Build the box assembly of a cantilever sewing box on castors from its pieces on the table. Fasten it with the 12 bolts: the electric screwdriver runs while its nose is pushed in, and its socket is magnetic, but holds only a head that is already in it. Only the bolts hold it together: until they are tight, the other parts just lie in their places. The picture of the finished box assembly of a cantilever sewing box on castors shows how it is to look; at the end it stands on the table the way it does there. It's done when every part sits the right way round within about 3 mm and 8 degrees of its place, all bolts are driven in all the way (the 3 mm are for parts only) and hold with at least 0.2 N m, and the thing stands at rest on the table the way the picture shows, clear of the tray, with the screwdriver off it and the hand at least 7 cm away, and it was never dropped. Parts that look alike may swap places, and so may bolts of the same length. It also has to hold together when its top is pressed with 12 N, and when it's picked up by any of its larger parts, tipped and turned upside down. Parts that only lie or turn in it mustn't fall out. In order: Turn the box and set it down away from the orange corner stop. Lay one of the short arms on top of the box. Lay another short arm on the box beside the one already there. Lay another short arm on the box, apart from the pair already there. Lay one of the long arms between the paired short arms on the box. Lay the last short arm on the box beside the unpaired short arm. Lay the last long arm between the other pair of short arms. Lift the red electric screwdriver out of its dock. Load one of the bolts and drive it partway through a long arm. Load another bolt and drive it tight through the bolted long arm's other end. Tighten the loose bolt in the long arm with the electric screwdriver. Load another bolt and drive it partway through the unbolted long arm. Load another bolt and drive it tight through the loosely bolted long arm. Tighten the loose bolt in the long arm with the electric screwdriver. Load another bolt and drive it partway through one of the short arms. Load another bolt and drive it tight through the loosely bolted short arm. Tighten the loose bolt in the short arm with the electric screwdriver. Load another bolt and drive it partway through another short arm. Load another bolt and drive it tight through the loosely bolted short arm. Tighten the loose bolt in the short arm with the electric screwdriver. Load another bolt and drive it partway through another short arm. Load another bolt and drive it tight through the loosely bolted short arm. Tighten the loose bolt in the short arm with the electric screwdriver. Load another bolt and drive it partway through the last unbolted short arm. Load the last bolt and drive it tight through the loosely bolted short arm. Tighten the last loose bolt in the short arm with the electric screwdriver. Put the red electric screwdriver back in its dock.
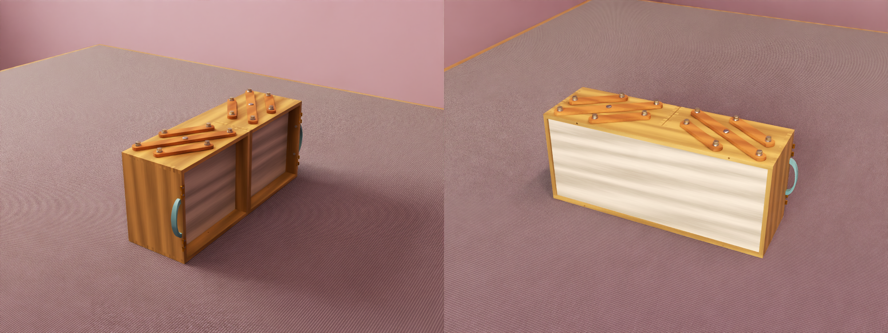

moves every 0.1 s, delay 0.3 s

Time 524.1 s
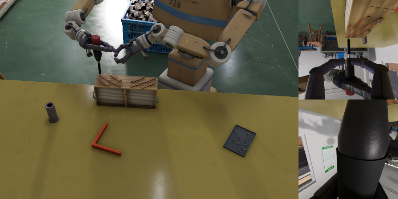C544 R457679503572500430570501572000t500523643i500530658e432664608 L462699519414550491510500401011t500514630i500486630e574681504

Rt503536463i497439478
Rt503537461i497439478
Rt503536463i497439478
Rt503537461i497439478
Rt503536463i497439478
Rt503537461i497439478
Rt503536463i497439478
Rt503537461i497439478
Rt503536463i497439478
Rt503537461i497439478
Rt503536463i497439478
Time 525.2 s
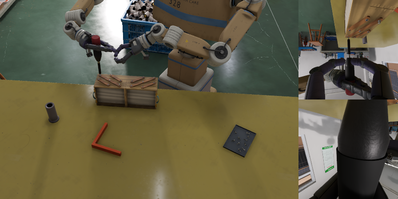C544 R457679503572500430570501572000t500524643i500530658e432664608 L462699519414550491510500401011t500514630i500486630e574681504

Rt503537461i497439478
Rt503536463i497439478
Rt503537461i497439478
Rt503536463i497439478
Rt503537461i497439478
Rt503536463i497439478
Rt503537461i497439478
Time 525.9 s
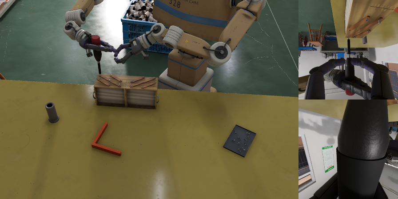C544 R457679503572500430570501572000t500523643i500530658e432664608 L462699519414550491510500401011t500514630i500486630e574681504

R502497502t503536463i497439478
Rt503537461i497439478
R503498503t503536463i497439478
Rt503537461i497439478
R503498502t503536463i497439478
Rt503537461i497439478
Rt503536463i497439478
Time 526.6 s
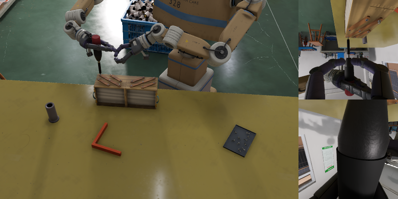C544 R457679503572500430570501572000t500523643i500530658e432664608 L462699519414550491510500401011t500514630i500486630e574681504

R502499501t503537461i497439478
R502500502t503536463i497439478
R503501501t503537461i497439478
Rt503536463i497439478
Rt503537461i497439478
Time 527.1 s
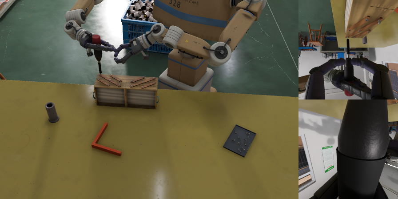C544 R457679504572500430570501572000t500524643i500530658e432664609 L462699519414550491510500401011t500514630i500486630e574681504

Rt503536463i497439478
Rt503537461i497439478
Rt503536463i497439478
Rt503537461i497439478
Rt503536463i497439478
Rt503537461i497439478
Rt503536463i497439478
Rt503537461i497439478
Rt503536463i497439478
Rt503537461i497439478
Rt503536463i497439478
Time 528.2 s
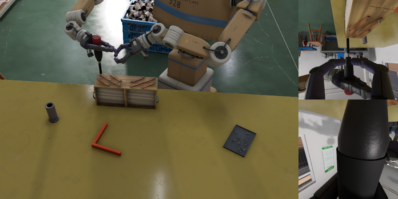C544 R457680504572500430570501572000t500524643i500530658e432664609 L462699519414550491510500401011t500514630i500486630e574681504

Rt503537461i497439478
Rt503536462i497439478
Rt503537461i497439478
Rt503536463i497439478
Rt503537461i497439478
Rt503536463i497439478
Rt503537461i497439478
Rt503536463i497439478
Rt503537461i497439478
Rt503536463i497439478
Rt503537461i497439478
Rt503536463i497439478
Rt503537461i497439478
Rt503536463i497439478
Rt503537461i497439478
Rt503536463i497439478
Rt503537461i497439478
Rt503536463i497439478
Rt503537461i497439478
Rt503536463i497439478
Rt503537461i497439478
Rt503536463i497439478
Rt503537461i497439478
Rt503536463i497439478
Rt503537461i497439478
Rt503536463i497439478
Rt503537462i497439478
Rt503536463i497439478
Rt503537462i497439478
Rt503536463i497439478
Rt503537461i497439478
Rt503536463i497439478
Rt503537461i497439478
Rt503536463i497439478
Rt503537461i497439478
Rt503536463i497439478
Rt503537461i497439478
Rt503536463i497439478
Rt503537461i497439478
Rt503536463i497439478
Rt503537461i497439478
Rt503536463i497439478
Rt503537461i497439478
Rt503536463i497439478
Rt503537461i497439478
Rt503536463i497439478
Rt503537461i497439478
Rt503536463i497439478
